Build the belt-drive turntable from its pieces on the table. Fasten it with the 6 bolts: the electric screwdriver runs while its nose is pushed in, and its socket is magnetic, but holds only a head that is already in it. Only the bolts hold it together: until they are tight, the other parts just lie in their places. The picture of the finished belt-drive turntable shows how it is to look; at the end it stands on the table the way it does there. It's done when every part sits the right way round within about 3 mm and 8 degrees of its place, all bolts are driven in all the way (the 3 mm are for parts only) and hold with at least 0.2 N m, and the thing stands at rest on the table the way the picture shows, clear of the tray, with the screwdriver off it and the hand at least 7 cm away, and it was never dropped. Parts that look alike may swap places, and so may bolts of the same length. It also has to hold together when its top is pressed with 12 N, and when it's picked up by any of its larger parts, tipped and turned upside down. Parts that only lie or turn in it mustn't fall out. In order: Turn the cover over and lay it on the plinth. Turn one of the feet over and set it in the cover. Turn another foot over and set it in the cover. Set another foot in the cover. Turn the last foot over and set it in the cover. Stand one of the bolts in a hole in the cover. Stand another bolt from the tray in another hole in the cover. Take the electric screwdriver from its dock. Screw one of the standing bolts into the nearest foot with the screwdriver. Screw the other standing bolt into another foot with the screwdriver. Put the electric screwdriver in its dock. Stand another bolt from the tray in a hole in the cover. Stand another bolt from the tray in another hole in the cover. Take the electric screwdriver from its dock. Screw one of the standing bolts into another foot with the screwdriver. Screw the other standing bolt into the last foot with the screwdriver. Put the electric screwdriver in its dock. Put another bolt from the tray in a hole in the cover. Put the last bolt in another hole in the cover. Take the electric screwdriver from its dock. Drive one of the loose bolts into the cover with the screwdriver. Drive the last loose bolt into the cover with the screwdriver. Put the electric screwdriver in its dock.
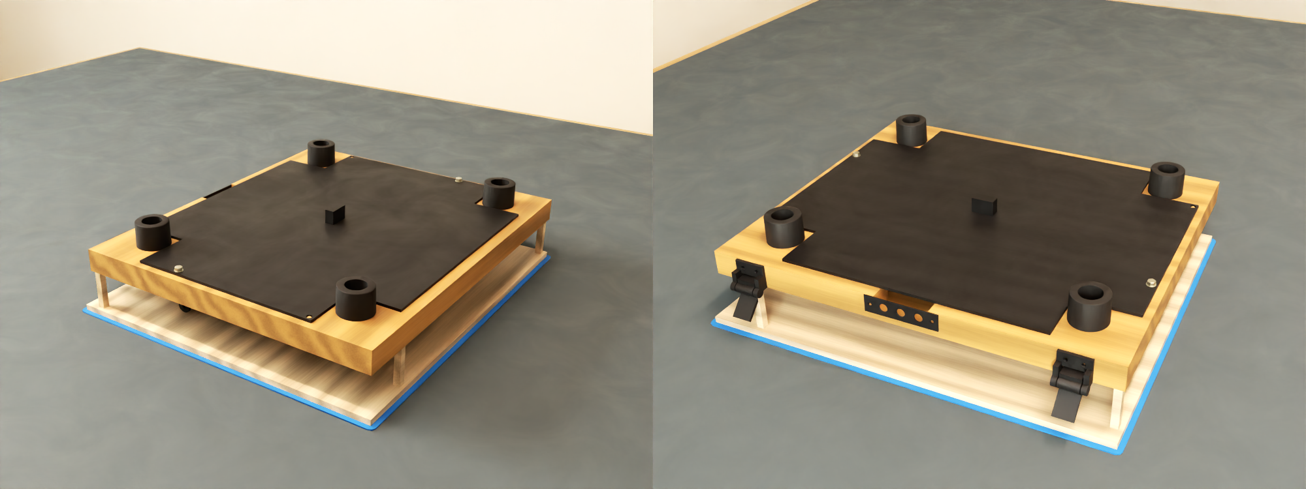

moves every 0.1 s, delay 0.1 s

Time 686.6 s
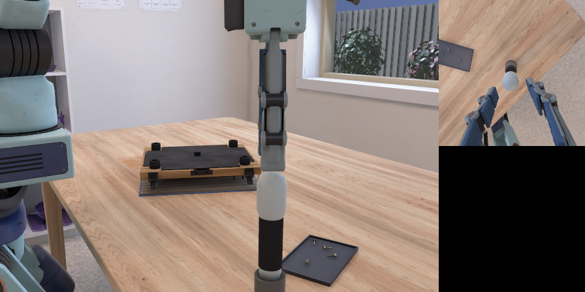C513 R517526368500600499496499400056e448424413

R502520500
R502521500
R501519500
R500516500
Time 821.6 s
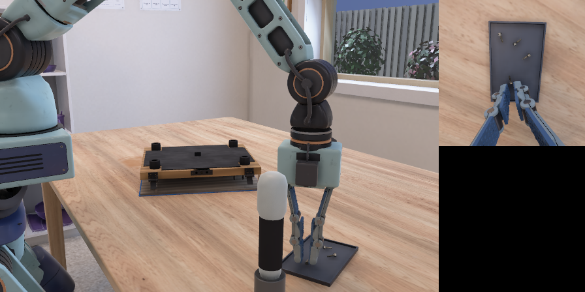C513 R537582413500600499596499471011e482448434

R500504500
R500504500
R500503500
R500502501
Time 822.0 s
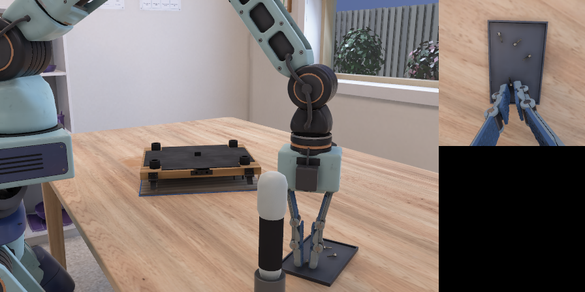C513 R537584413500600499596499471011e483449434

R500502501
R500502500
R501502500
hold
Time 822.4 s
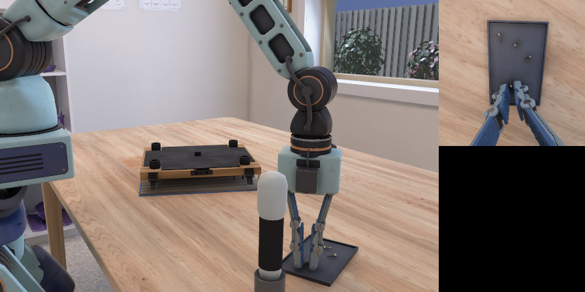C513 R537585413501600499596499471011e483449434

R500501500
R500502500
hold
R500500500
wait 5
R500500500500500500489
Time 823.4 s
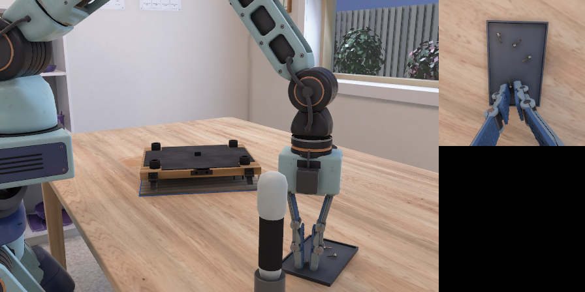C513 R537585413501600499596499471011e483450434

hold
hold
hold
hold
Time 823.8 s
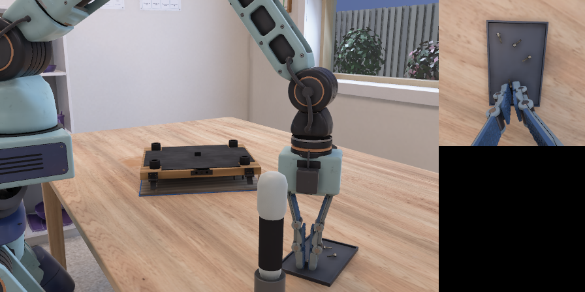C513 R537585413501600499596499471006e483450434

hold
hold
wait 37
R500493500
R500483501
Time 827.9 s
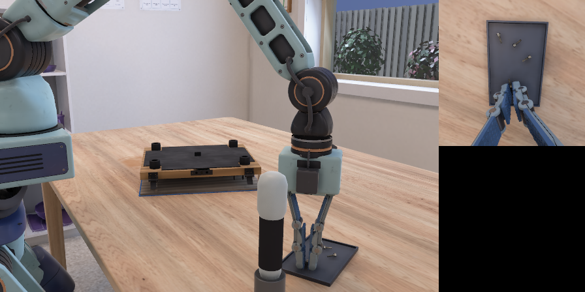C513 R537585413500600499596499471006e483450434

R500472502
R498465504499499499500
R498459509498498498500
R497457514498497498500
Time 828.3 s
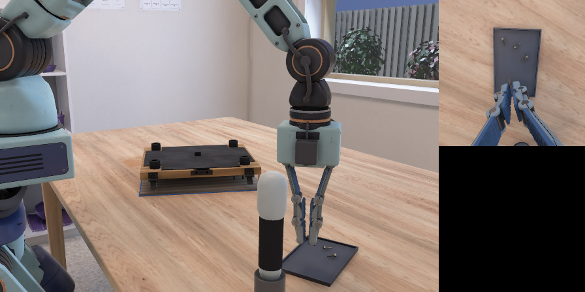C513 R537572414502600498596497472006e478442436

R497461521497495497500
R496466528496494495500
R496471536495493494500
R497475542494491493500
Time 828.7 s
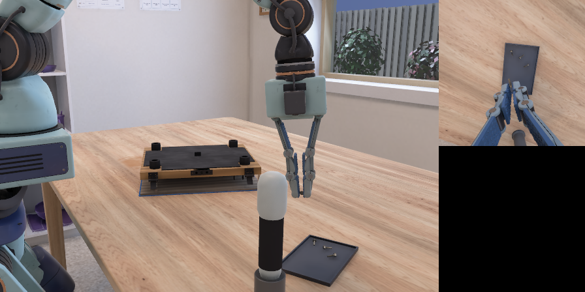C513 R535555425510599493597489480006e467430443

R495483547493490493500
R493491550492490492500
R491496552491490492500
R490498554491489492500
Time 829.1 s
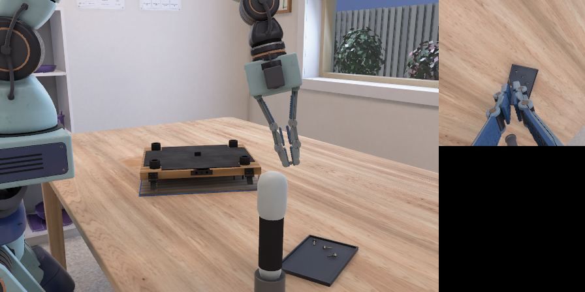C513 R533549446523596485597476496006e454423456

R489499554491489492500e475500545
R488498552490490492500
R485498551489490493500
R482499550489490493500
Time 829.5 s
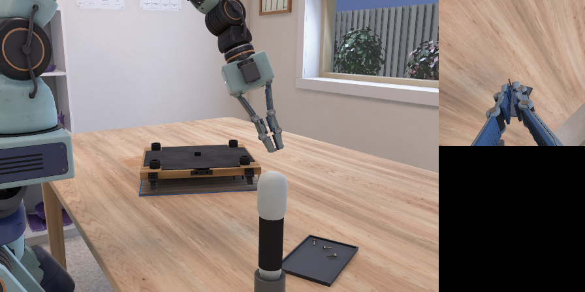C513 R528548469537590476593466516006e443422475

R479499549489490492500
R477498548488490493500
R475498547487491493500
R471498545487491493500
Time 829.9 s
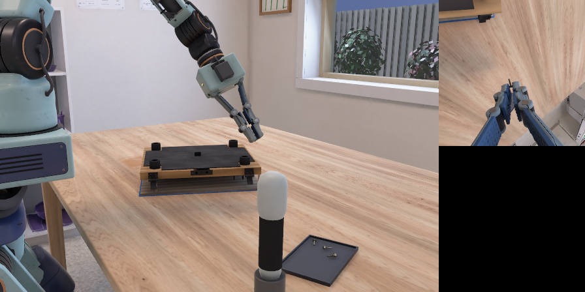C513 R518547490551580468585461536006e427427494

R469498542486491493500
R468498539486492494500
R467499538486492495500
R464500538486492495500e463523520
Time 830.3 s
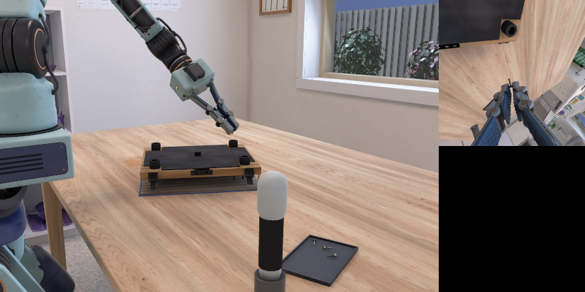C513 R505546508563567460575462554006e410435507

R462501535486493494500
R460501531486494495500
R459502529486494495500
R459503528486495495500
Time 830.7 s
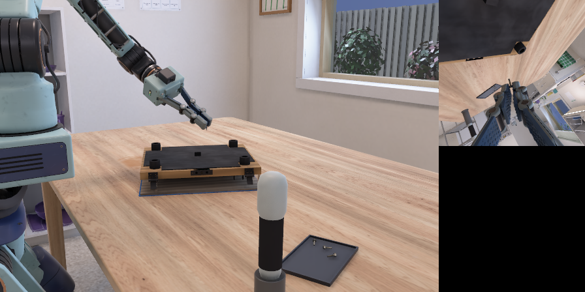C513 R487547523572552454565470569006e394445514

R458504528486495496500
R458504528486496496500
R457506528485496496500
R458510528485497496500
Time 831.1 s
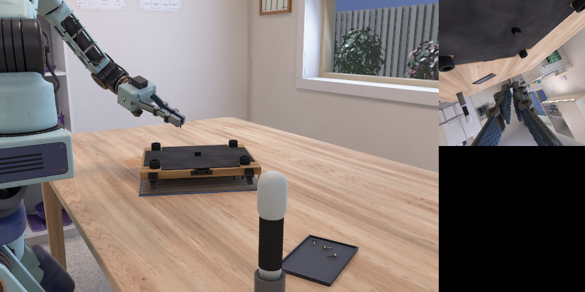C513 R469548535579536450558481579006e384456519

R460514526486497496500e482544512
R462517524487497496500
R468520520490498497500
R476524515492499498500
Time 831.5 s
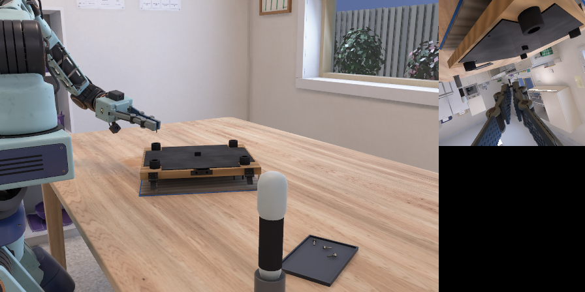C513 R451554546583521448554495584006e376474524

R485526510494499499500
R491525505
R497519502499500500500
R499515501
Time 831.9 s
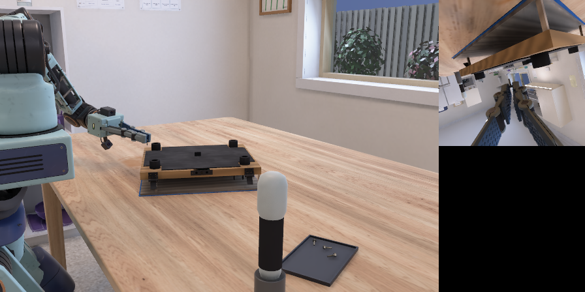C513 R445565550584516447553500585006e375489527

R500510500
hold
hold
hold
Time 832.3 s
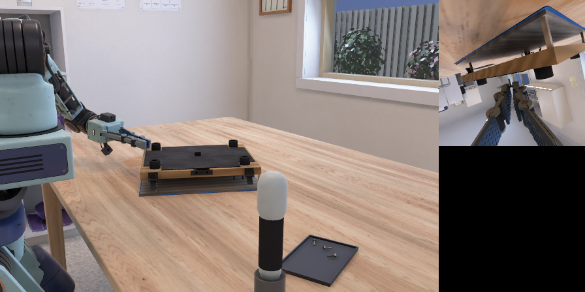C513 R444568550584515447553500585006e376494528

hold
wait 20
R500502501
R499504502
R499504501
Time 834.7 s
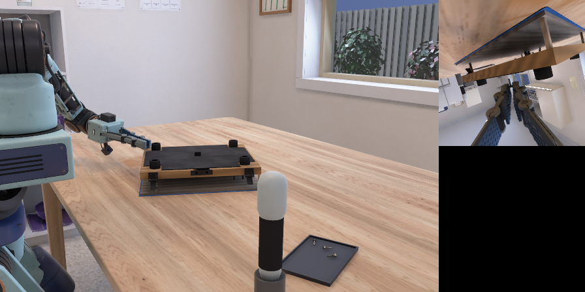C513 R444569550583516447553500585006e376494528

R499503501
R500502501
R500502500
R500502500
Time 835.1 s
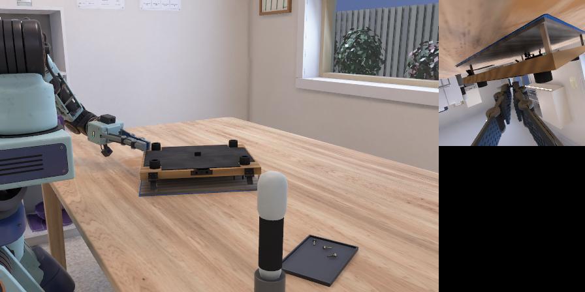C513 R444570551583516447553500585006e376495528

R500502500
R501502500
R501502500
hold
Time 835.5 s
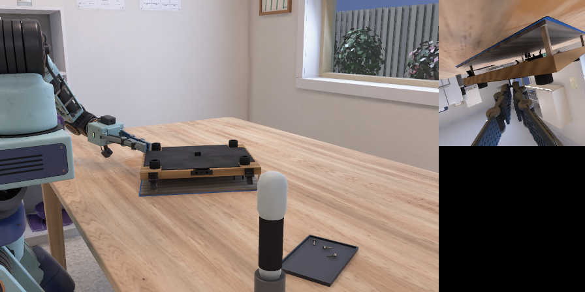C513 R444571551583515447554500584006e376496528

R500502501
R500502500
R501502500
R501502500
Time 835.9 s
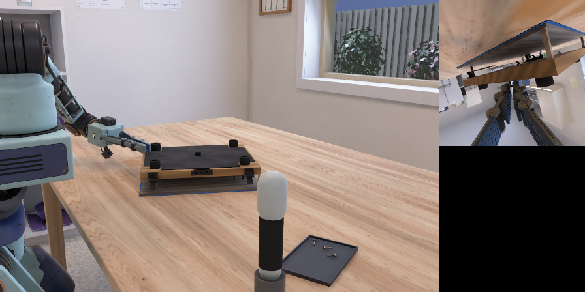C513 R444571551583516447554500584006e377497528

R501502501
hold
hold
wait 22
R501500500502499502500
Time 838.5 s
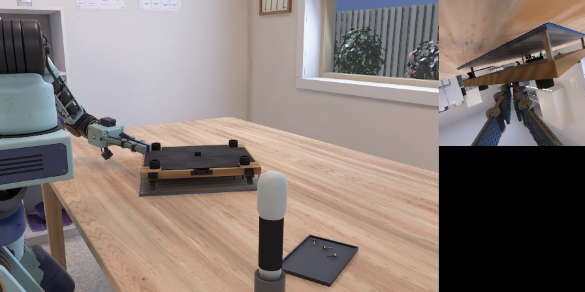C513 R444572551583516447554501584006e377497528

R501499500504499505500
R502498499506500508500
R502498499507500511500
R502498499506500510515
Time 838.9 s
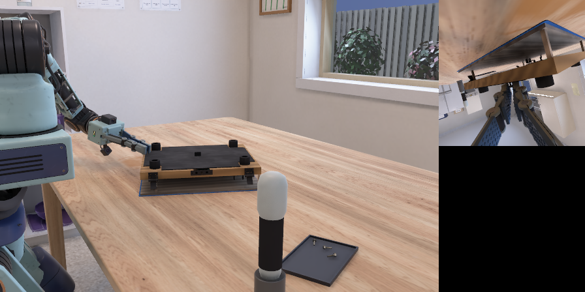C513 R444572551582524449553500585006e377490528

R501499499503501505507
R500500500501501501500
hold
hold
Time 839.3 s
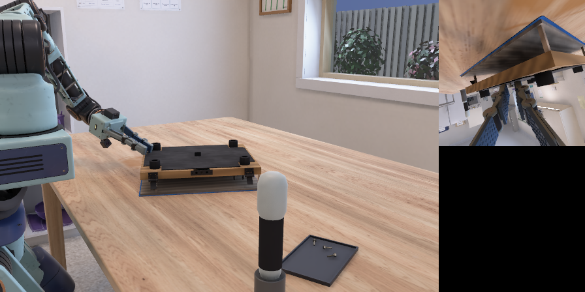C513 R445571550579534450553500585013e378482527

hold
hold
hold
hold
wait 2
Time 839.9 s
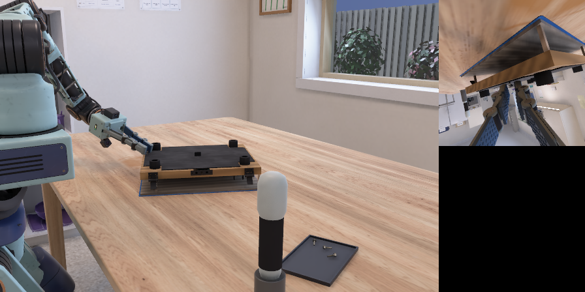C513 R445571550579534450553500585013e378482527

hold
hold
hold
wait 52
R500496500500500500513
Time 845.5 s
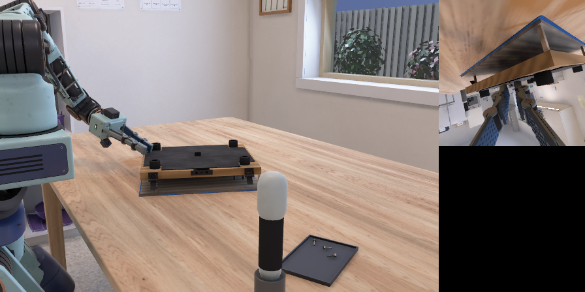C513 R445571550579534450553500585013e378482527

R501489500
R503482499501500500500
R508478497504501500500e498478494
R515477493507503499500
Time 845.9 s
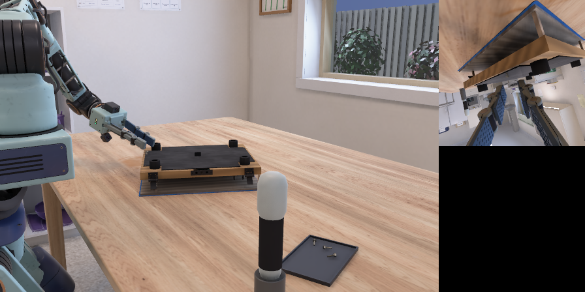C513 R446566550579535450553499584026e378478526

R524479488511505498500
R533484484515506498500
R540488482518508498500
R543491480520509498500
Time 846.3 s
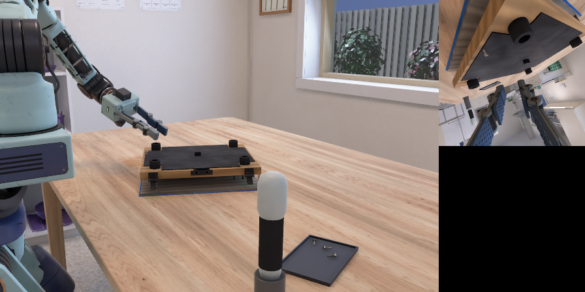C513 R458557544577543452560481578026e380466523

R545494478521510499500
R546496477521511499500
R548498477522513499500e521481494
R546500477521513499500
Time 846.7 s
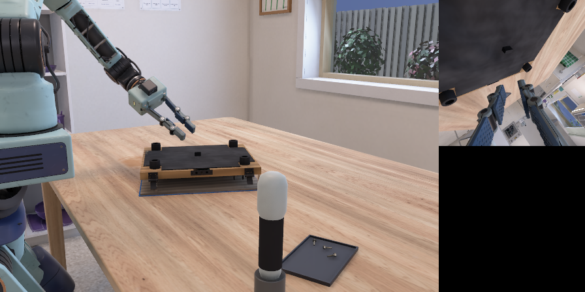C513 R478555535570556455570458557026e389454519

R545500476521514499500
R547500473521515500500
R547499471521516500500
R543498469520517500500
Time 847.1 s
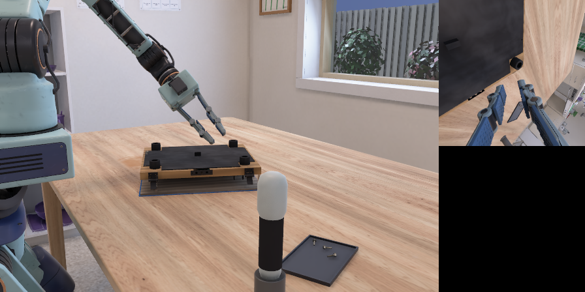C513 R499555524561569461579444524026e402447517

R541497465519518501500
R539498462519518502500
R536501460519519502500
R533502458518521502500
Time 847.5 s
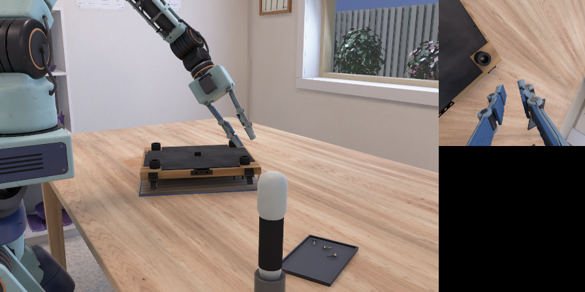C513 R517555508549581468582444484026e420439510

R530501457517521502500
R529499455516521503500
R526501453515521504500
R523502453514521504500
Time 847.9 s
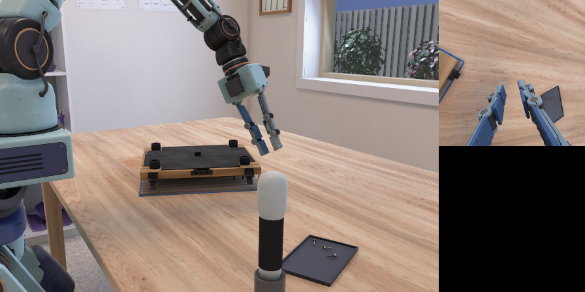C513 R530555489536590475572456446026e440433496

R520501451513521505500
R516500451512521505500e530498464
R513501450512522505500
R510504451511522506500
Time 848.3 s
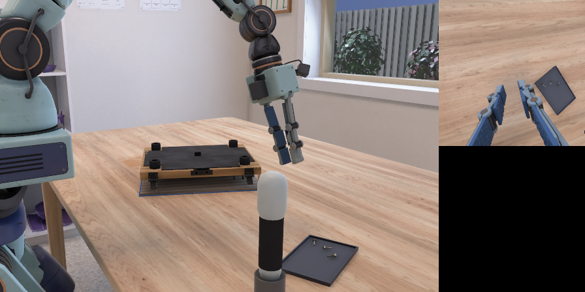C513 R539555467522596483552474419026e455431479

R511506450509521506500
R512511452508520506500
R512518452508520507500
R511523456507518506500
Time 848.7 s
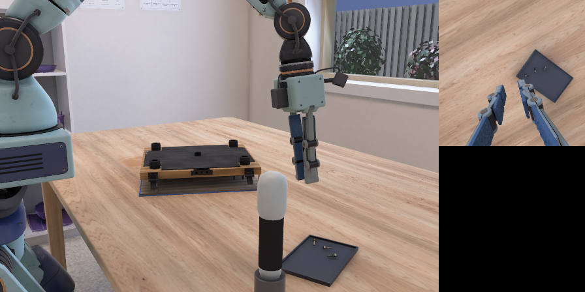C513 R544559445509599492525490404026e468435466

R510525465504515505500
R508526476503511503500
R506529484502507502500
R504528490501504501500e515522496
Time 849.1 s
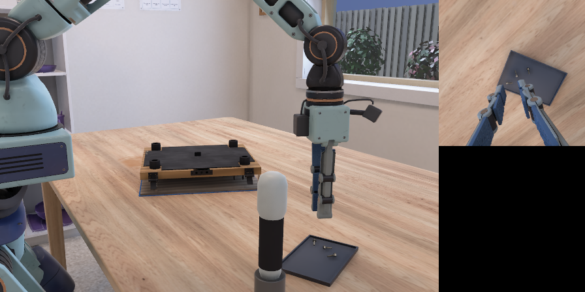C513 R548571431500600498505498400026e480446455

R502524494500502501500
R501518497
R500513499
R500508500500500499500
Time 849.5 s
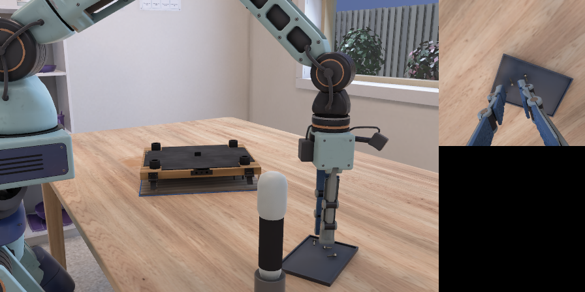C513 R549580429499600499502499400026e486454454

R499504500
hold
R500500500
hold
hold
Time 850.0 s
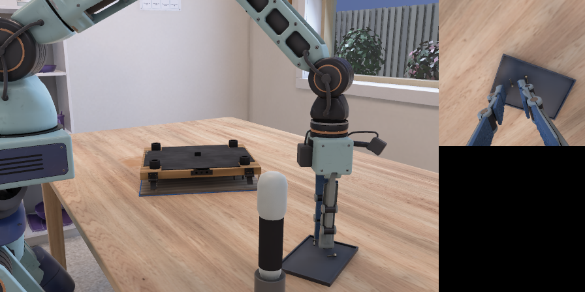C513 R549582429499600499502499400026e487455454

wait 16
R500500500500500500485
R501501500500497500500
R503502499500493500500
R503503499500493500500
R502502500
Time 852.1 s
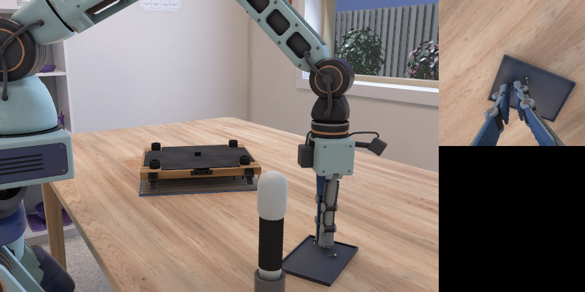C513 R549582429499600498507499400011e487455453

R501502500
R500503500
R500504500
R500503500
